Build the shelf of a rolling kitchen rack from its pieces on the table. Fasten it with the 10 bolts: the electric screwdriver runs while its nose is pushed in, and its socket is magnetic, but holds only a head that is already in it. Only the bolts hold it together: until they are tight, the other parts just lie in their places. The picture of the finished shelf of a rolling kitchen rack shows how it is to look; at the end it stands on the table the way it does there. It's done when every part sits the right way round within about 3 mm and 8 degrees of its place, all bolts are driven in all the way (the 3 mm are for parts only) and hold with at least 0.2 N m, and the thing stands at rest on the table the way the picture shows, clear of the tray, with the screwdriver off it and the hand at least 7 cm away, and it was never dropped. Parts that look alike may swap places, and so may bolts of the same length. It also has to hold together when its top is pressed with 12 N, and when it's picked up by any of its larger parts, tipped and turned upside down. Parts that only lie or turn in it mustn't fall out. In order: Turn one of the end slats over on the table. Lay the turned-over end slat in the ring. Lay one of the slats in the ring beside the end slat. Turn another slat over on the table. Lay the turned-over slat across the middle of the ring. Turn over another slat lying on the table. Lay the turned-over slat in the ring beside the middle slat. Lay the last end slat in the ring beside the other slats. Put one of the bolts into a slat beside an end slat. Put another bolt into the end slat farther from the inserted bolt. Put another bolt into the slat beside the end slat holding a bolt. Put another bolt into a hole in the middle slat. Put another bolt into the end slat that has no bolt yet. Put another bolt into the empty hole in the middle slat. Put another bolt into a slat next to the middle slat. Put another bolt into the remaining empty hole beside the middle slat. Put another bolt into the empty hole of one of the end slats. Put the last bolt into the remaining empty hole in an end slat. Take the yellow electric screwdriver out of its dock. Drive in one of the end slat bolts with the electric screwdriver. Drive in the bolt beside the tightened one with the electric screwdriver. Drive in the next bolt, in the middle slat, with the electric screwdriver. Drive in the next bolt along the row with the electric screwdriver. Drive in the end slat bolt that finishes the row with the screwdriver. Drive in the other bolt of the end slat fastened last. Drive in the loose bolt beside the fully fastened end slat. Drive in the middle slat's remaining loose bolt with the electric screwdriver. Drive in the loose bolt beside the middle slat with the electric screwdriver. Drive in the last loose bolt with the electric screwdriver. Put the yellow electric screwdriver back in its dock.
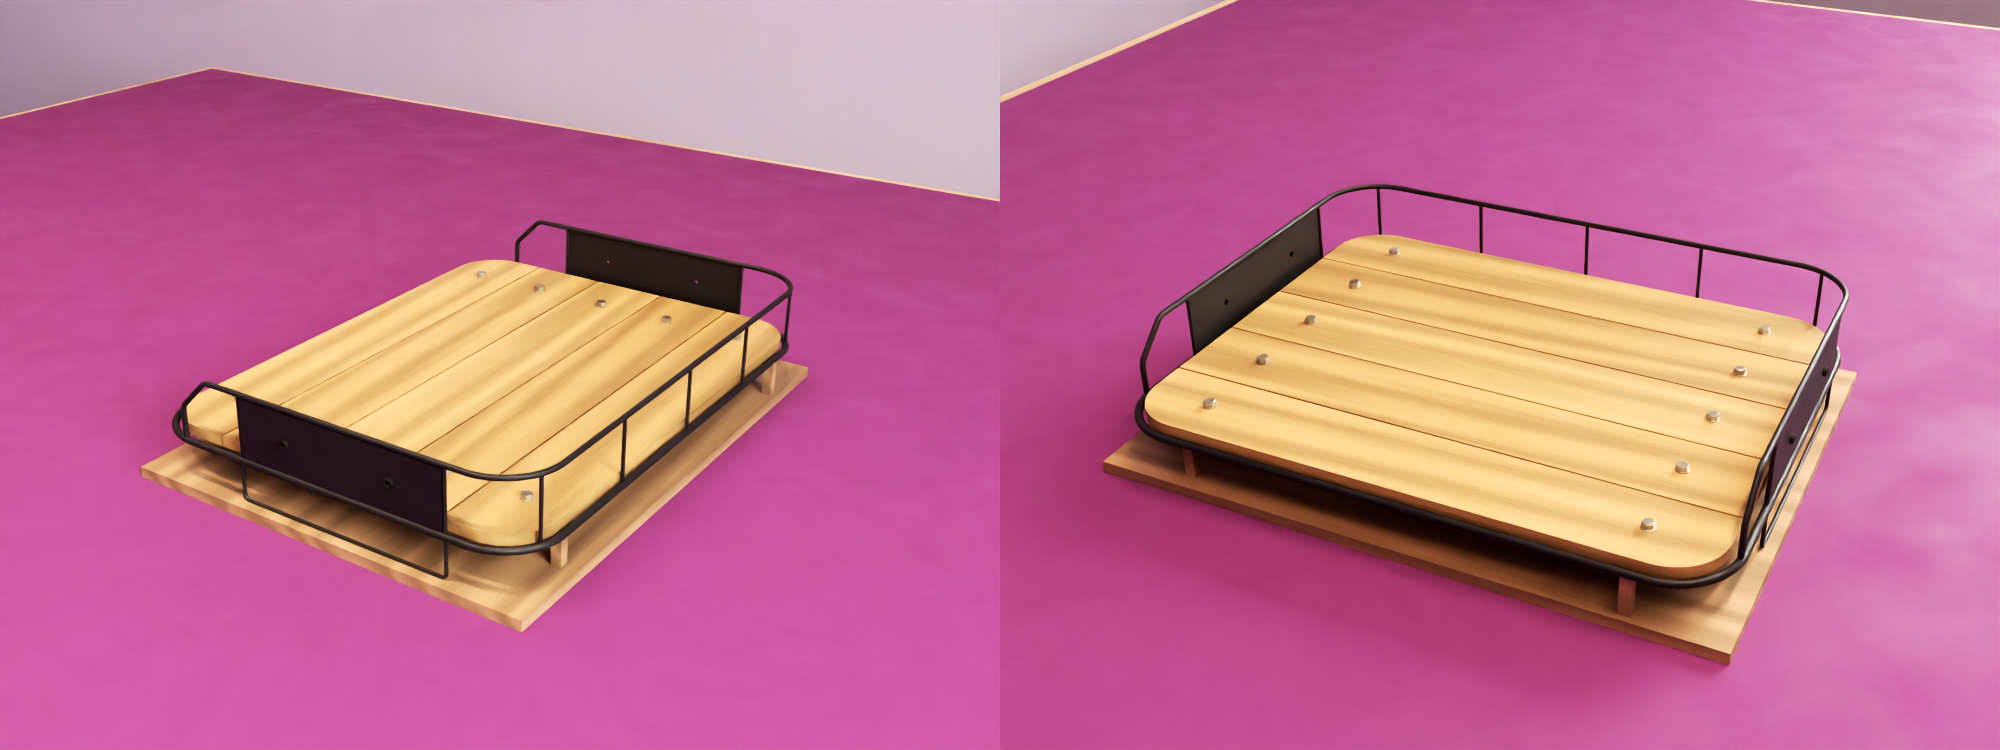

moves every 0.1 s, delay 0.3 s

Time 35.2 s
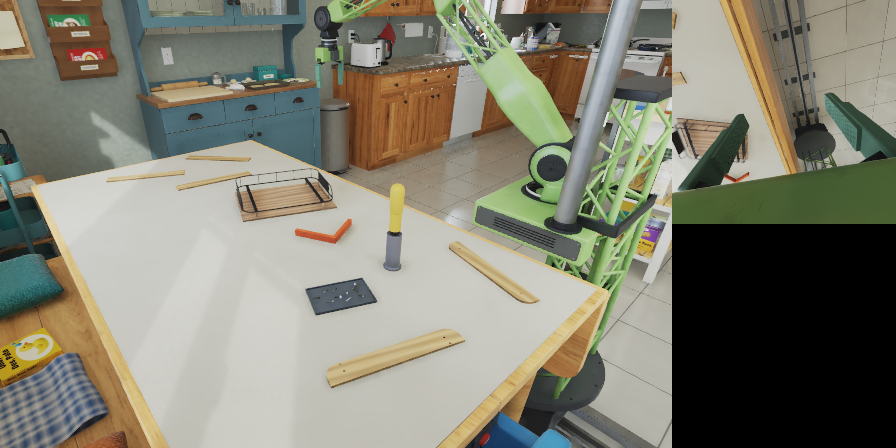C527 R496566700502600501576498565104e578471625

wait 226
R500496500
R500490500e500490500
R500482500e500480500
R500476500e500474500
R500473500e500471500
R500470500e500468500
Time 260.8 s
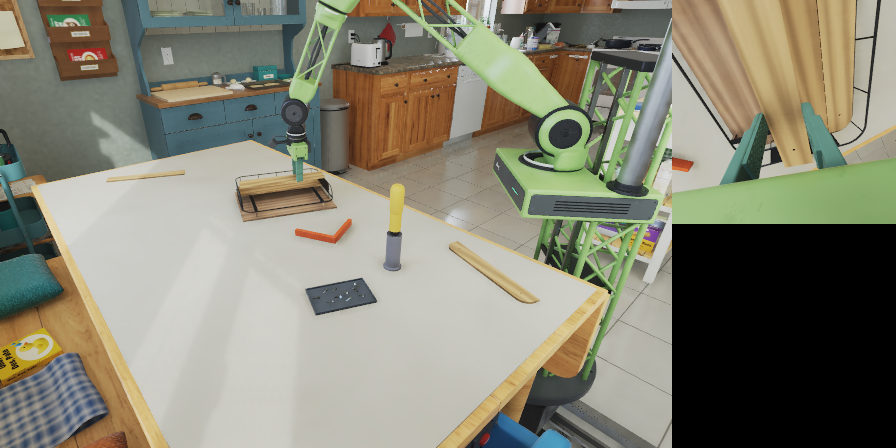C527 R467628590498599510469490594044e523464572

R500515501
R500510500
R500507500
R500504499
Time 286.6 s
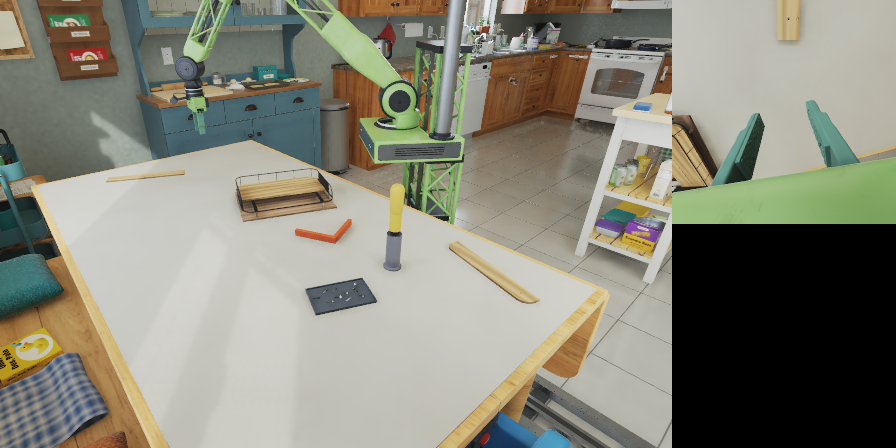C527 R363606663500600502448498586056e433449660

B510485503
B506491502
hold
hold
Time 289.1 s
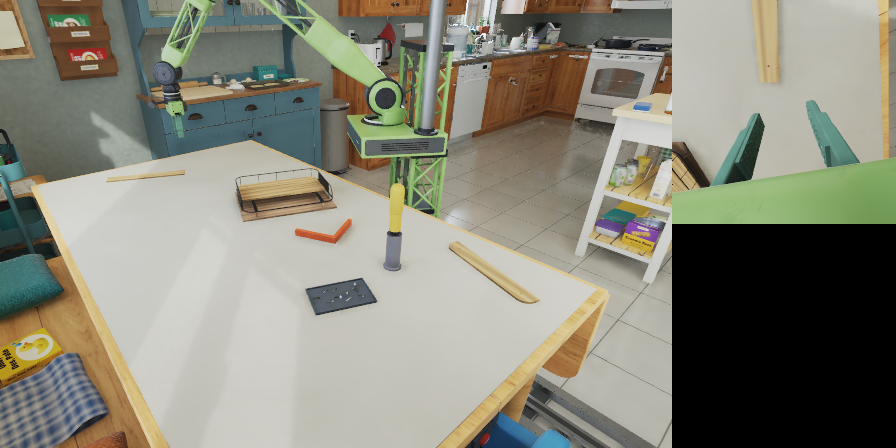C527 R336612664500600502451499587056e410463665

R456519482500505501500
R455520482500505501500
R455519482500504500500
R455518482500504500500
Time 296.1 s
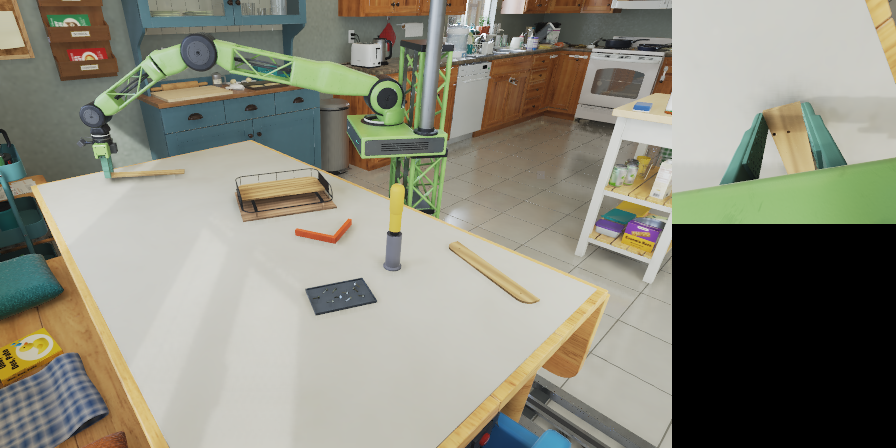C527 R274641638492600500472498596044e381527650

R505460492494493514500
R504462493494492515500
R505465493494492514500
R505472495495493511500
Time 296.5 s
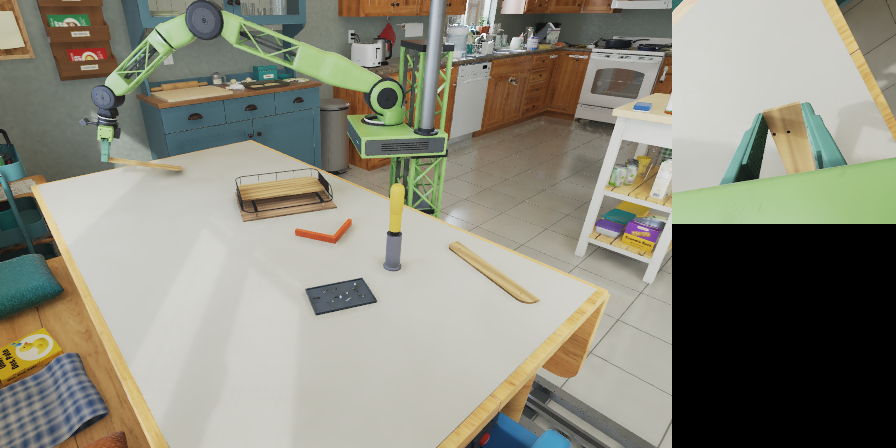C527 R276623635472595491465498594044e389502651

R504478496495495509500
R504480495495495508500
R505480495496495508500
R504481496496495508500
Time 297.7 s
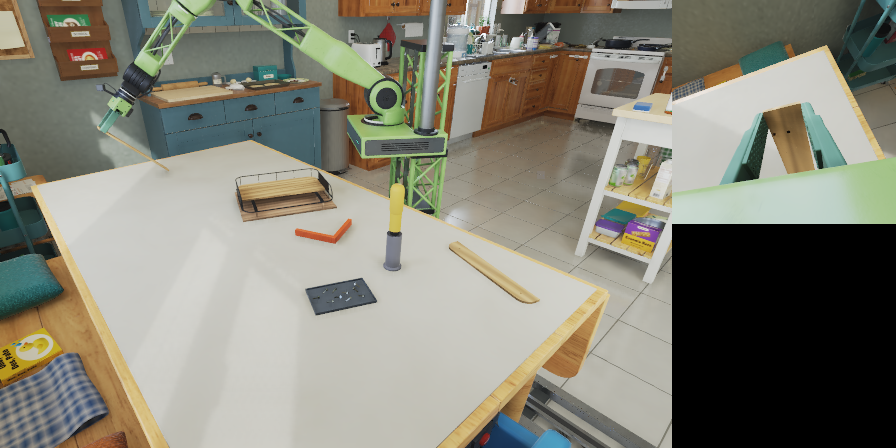C527 R282594629441570460443499582044e404472660

R508478498489492513500
R508479499489493513500
R507481499488494513500
R507483501488496512500
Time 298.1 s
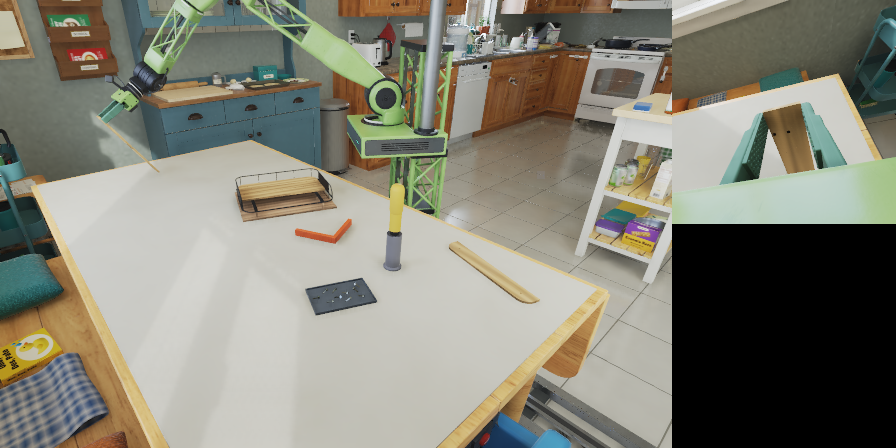C527 R285583627435553445434499575044e407468664

R506486503487497512500
R506489503487498513500
R504492504487499513500
R505495505487500513500
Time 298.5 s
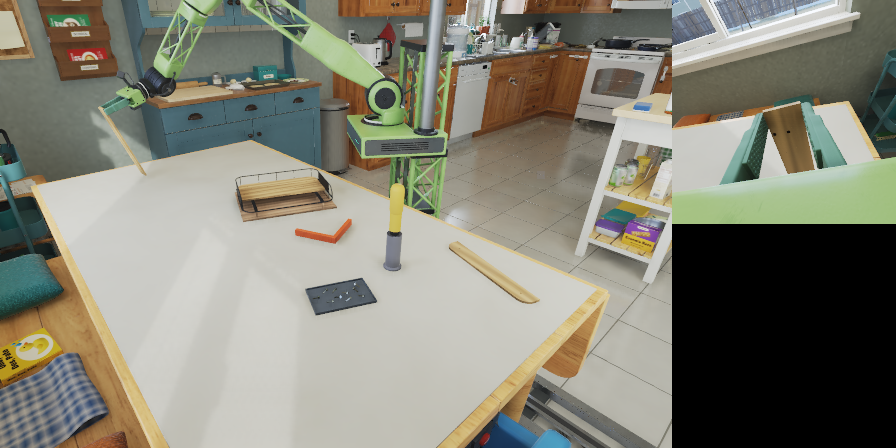C527 R288575627432529433429499571044e407468669

R505498505487500513500
R505503505487499513500
R505506505487499513500
R506509505487500512500
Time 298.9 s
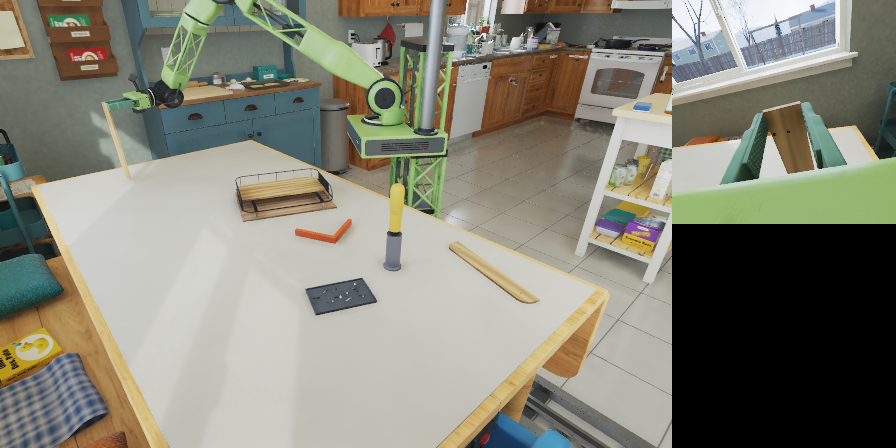C527 R291571629430503429429499570044e403474672

R506510504488500511500
R504508503491499509500
R503507503494499506500
R505507504
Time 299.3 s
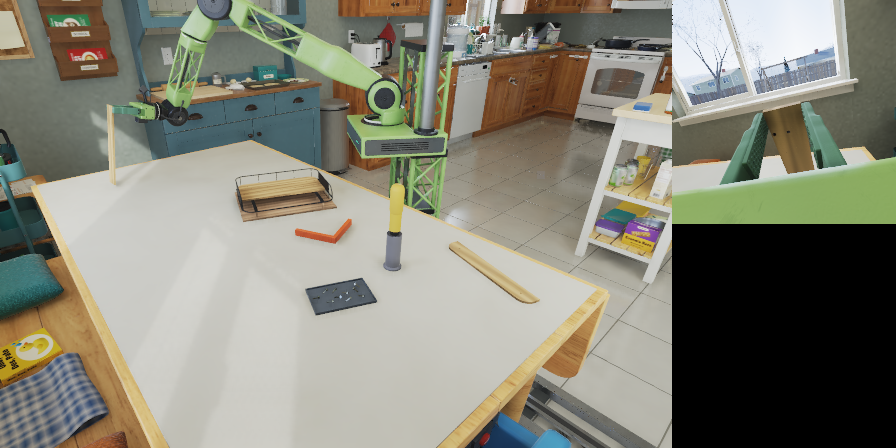C527 R293574631432474431429499570044e393490674

R508508506
R512509511501500499500
R515513516503500496500
R517515518507500492500
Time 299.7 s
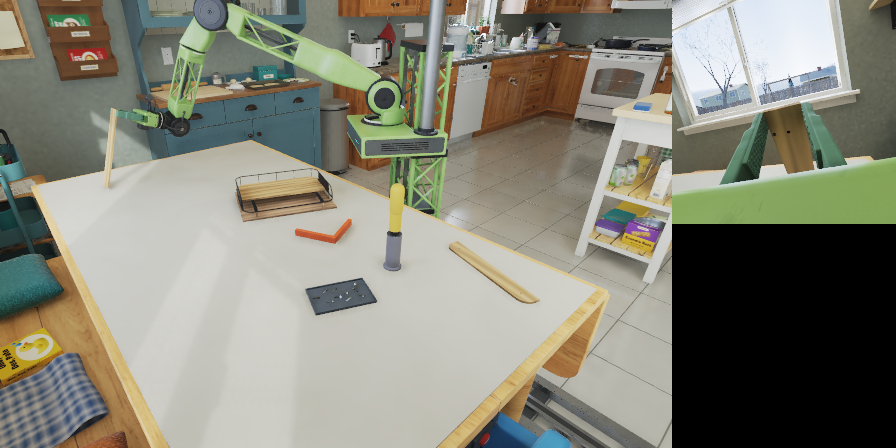C527 R295576633434467432429499570044e391496674

R517517516511499489500
R516518514513499487500
R515519515514500486500
R515519514514500486500
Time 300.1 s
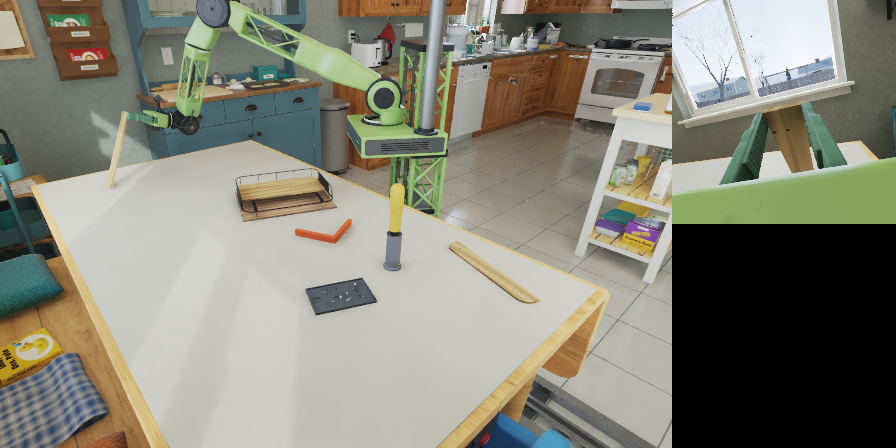C527 R302582641432479430429499570044e394491682

R514520514514500486500
R514521514514500486500
R514521513513500486500
R513521512513500486500
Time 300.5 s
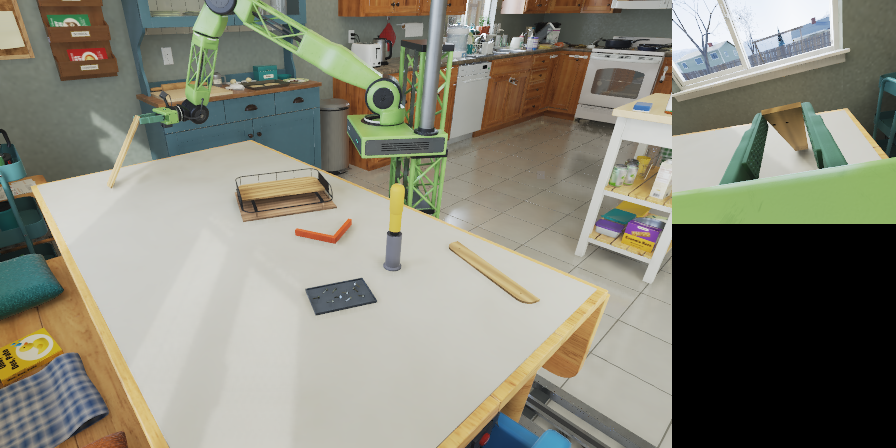C527 R308588647430502429429499570044e398483686

R511521512514500486500
R511521512514499486500
R511520513513499486500
R511520512513500486500
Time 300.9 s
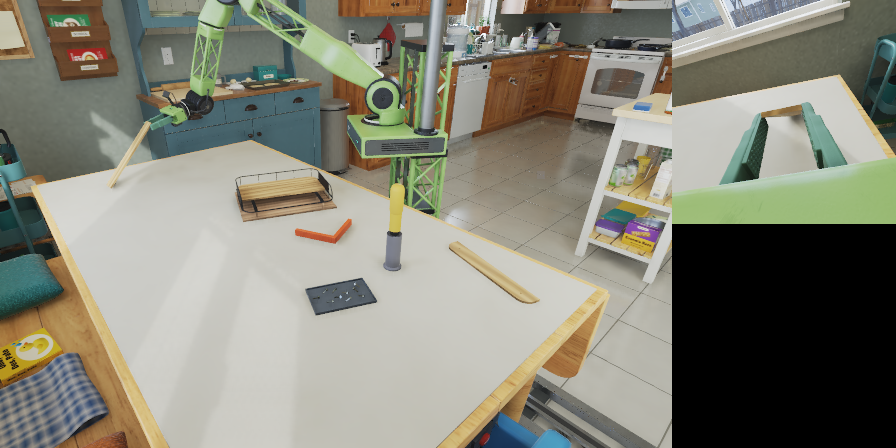C527 R315597653433529432429499570044e404475690

R512520511514500486500
R511521511514500486500
R510522511514500486500
R509523510514500487500
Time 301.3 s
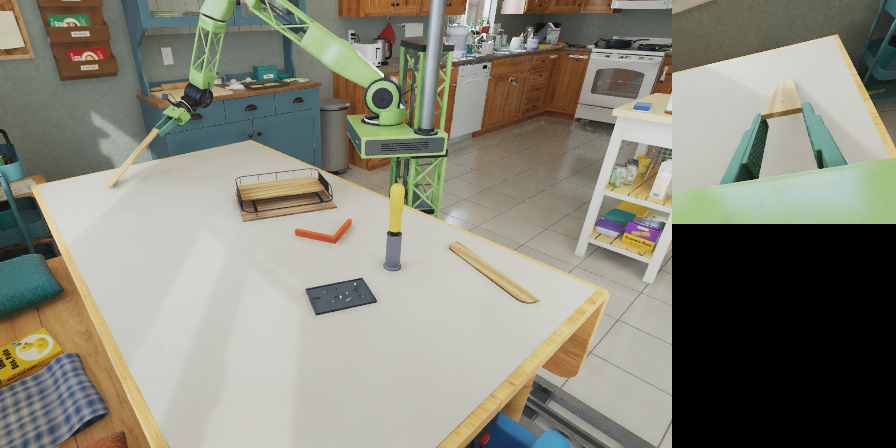C527 R320607659443557441428499569044e408468689

R509524509513500487500
R509525508513500486500
R509524507513500487500
R507520505512500489500
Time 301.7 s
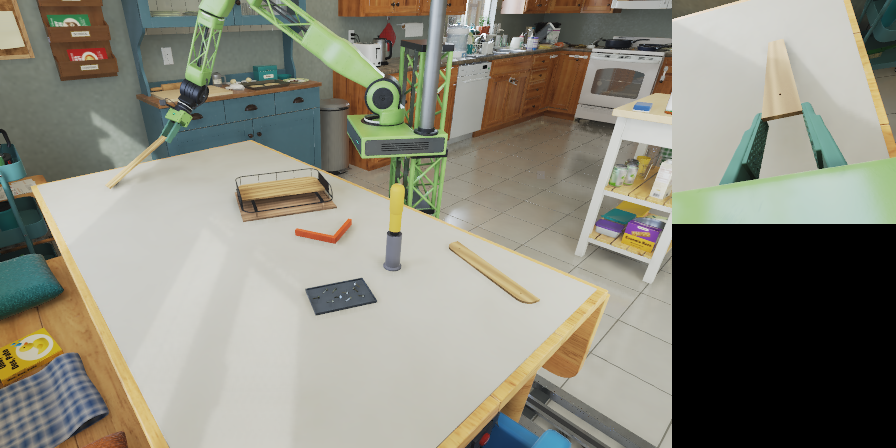C527 R324616663453575453428498569044e409467687

R506518505511500490500
R505518504510500490500
R504517503509500491500
R505516503508500491500
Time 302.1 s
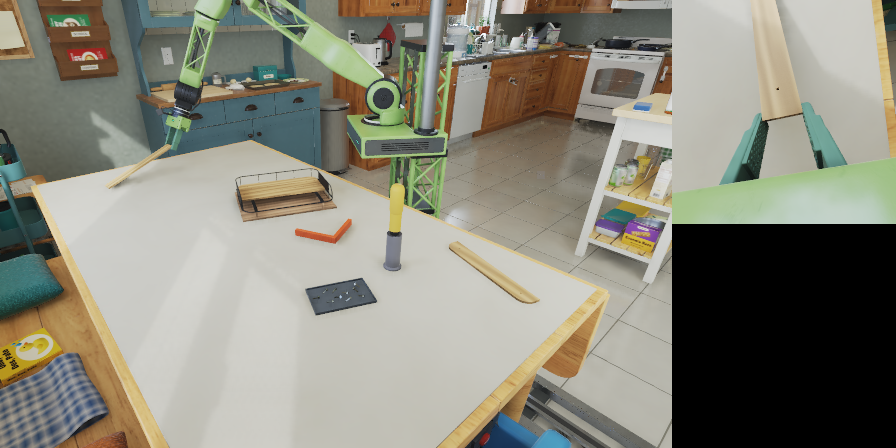C527 R328626667469590470428498569044e406470682

R505515503508500491500
R504516503509500491500
R504518502509500491500
R504518503509500491500
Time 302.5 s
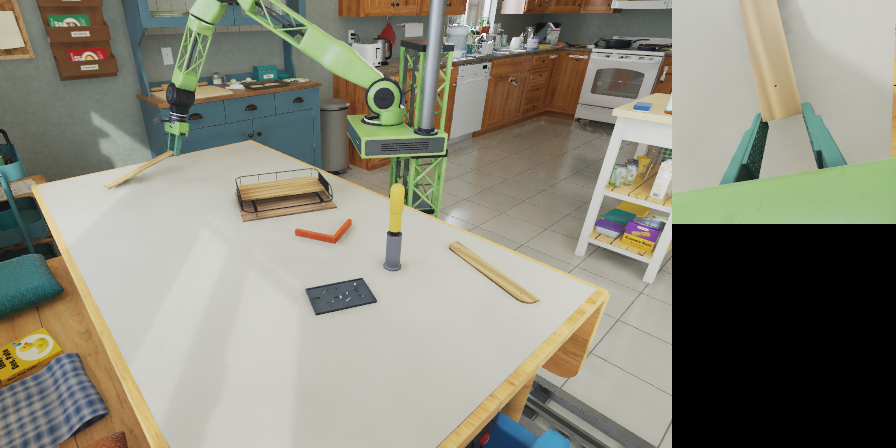C527 R329632669479596480428499569044e404473679

R504520504510500491500
R504521504509500491500
R502519502507500493500
R501513502504500496500
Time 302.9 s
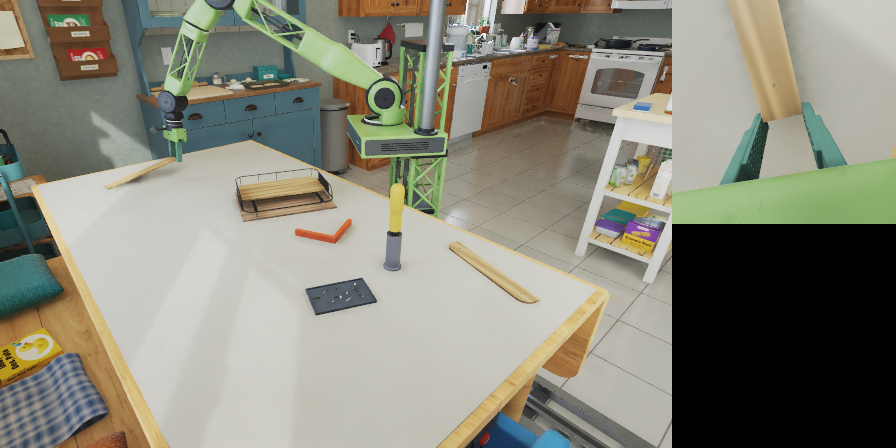C527 R330640670491599493428499569044e400479674

R500508501
R500504500
hold
hold
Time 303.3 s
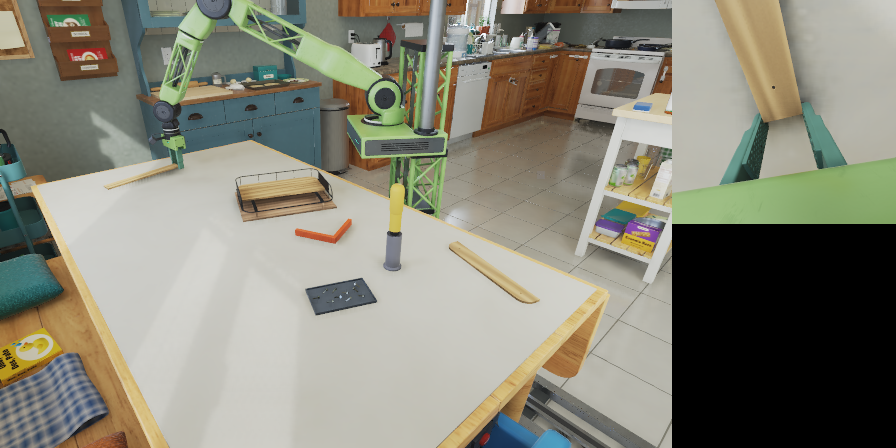C527 R331647672499600501428499569044e395486670

hold
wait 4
R500500500500500500515
R500500500500500500508
hold
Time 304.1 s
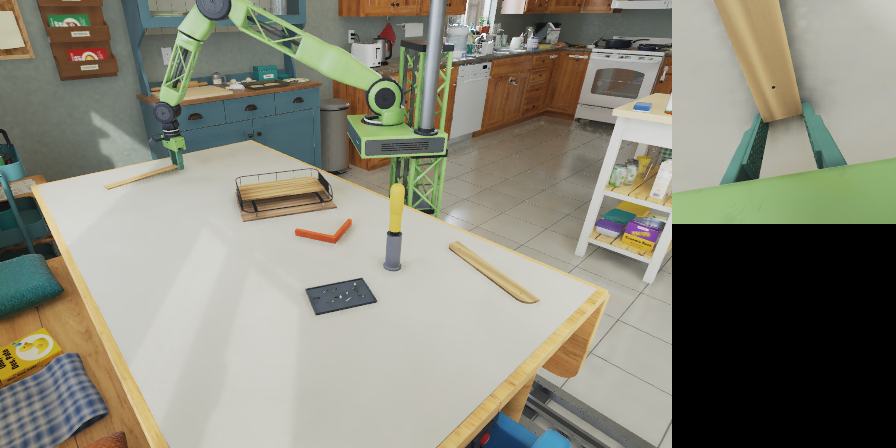C527 R331648671500600502428499569044e395487670

R500499500
R500498500
R500495500
R500493500
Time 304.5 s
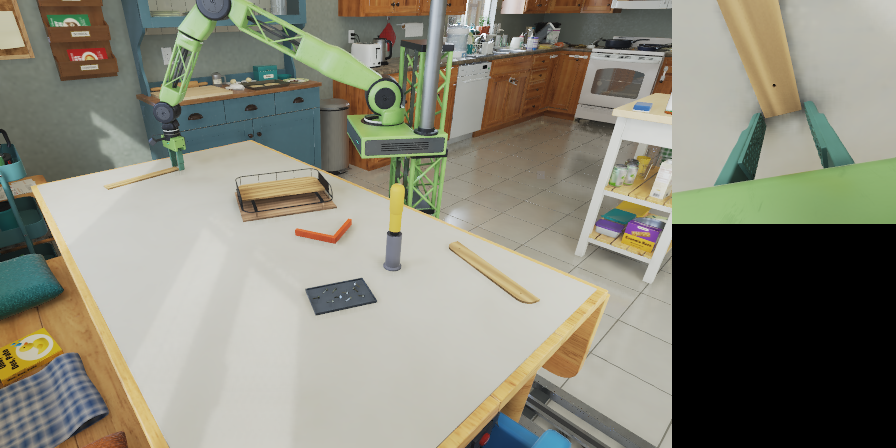C527 R331648671500600502428499569052e395487670

R500493500
R500494500500500500504
R496496496
R491498492
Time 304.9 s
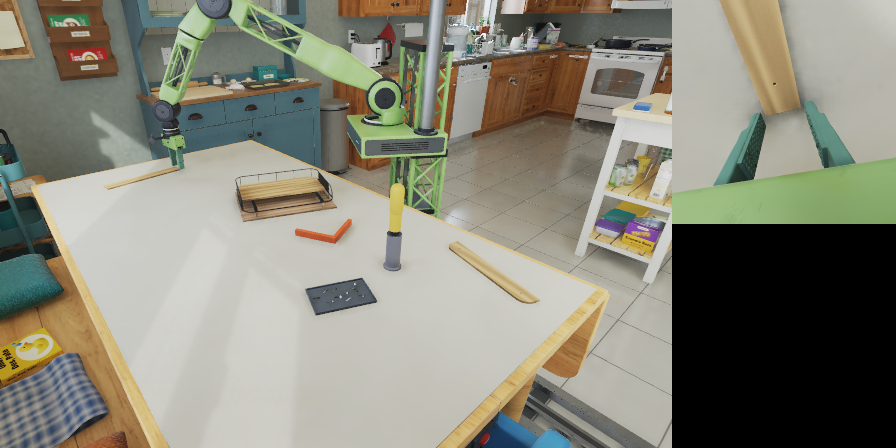C527 R331646671500600502428499569052e396486670

R485499484
R478498477
R473497473
R472497474
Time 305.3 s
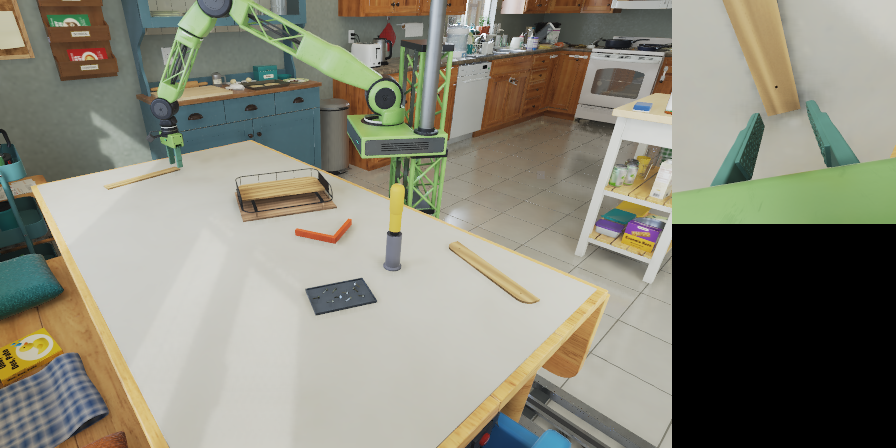C527 R329644670500600502428499569056e396485669

R477497478
R484498485
R491500492
R496500496
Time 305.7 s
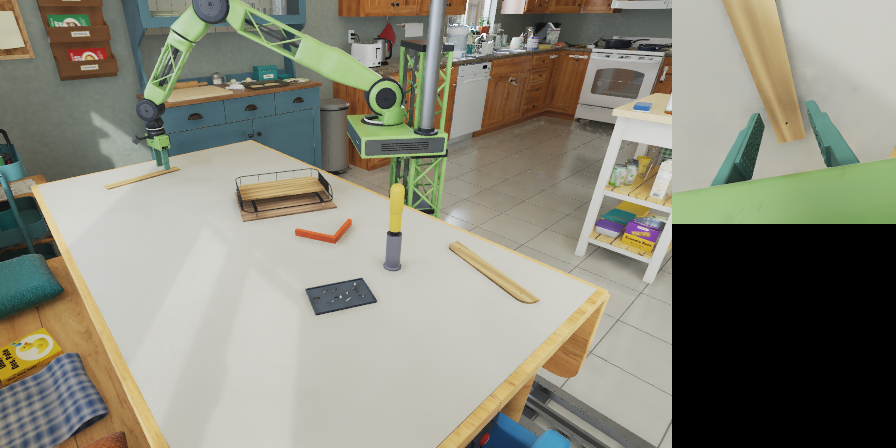C527 R319643659500600502428499569056e393490662

R499500498
hold
hold
hold
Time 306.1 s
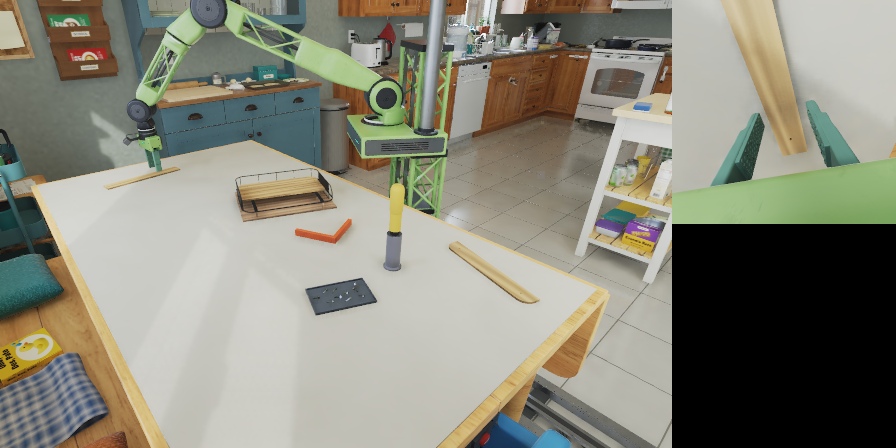C527 R314642655500600502428498569056e392493659

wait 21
R500500500500500500496
R501502500
R501504499
R501507498
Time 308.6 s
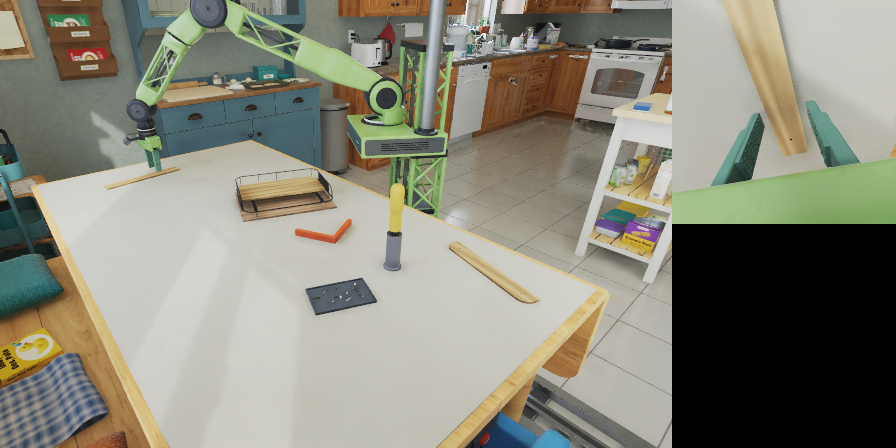C527 R314642655499600502428498569056e392493659

R501509498
R501509499
R501507499
R500504500
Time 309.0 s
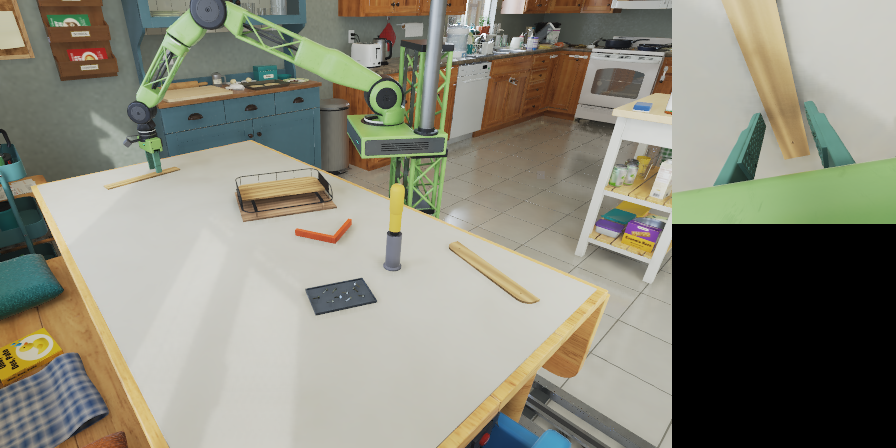C527 R314644654499600502428498569052e392494659

R500503500
hold
R500501500500500500460
R500500500500500500460
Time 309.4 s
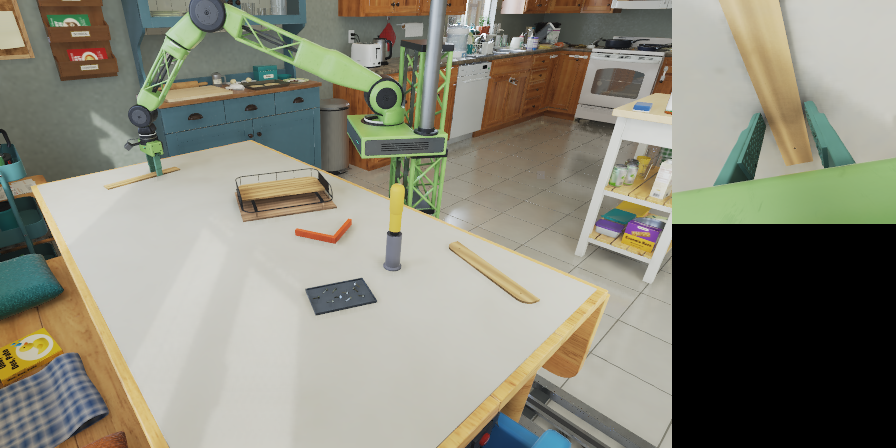C527 R314647654499600502428498569052e391496658

R500500500500500500460
R500500500500500500490
R500500500500500500490
R500500500500500500490
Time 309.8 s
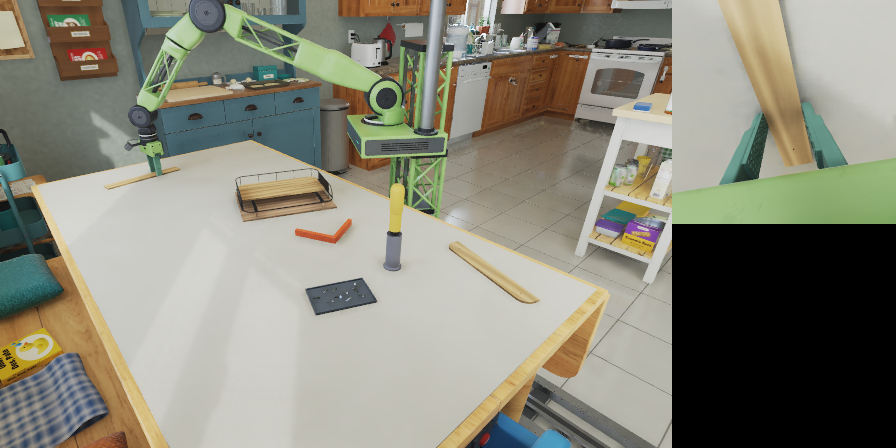C527 R315647654500600502428498569044e391496658

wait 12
R500499500
R500497501
R500489501
R500480500
R500471500
R500467501
